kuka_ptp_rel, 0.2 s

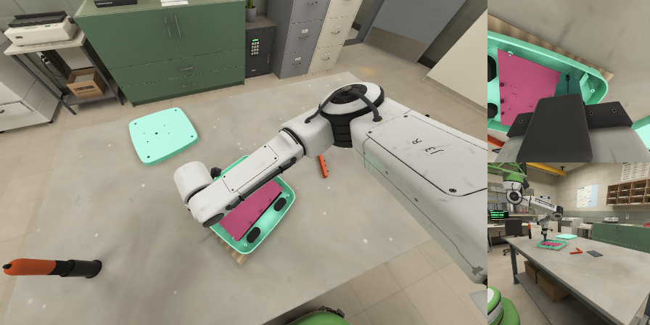R joints 22 77 -119 115 64 -70 -51, 708 217 804, 0 1 -100, 46 89 0, 6. Torso joints 454. Base. Head -20 56. Camera 509 171 1363, 52 -19 -83, -34 -94 0

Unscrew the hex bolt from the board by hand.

PTP_REL {A1 -1.43, A2 3.21, A3 -2.01, A4 0.44, A5 1.44, A6 3.38, A7 -17.14}
GRIP(0.1)
SET_torso({t1 -3.3})
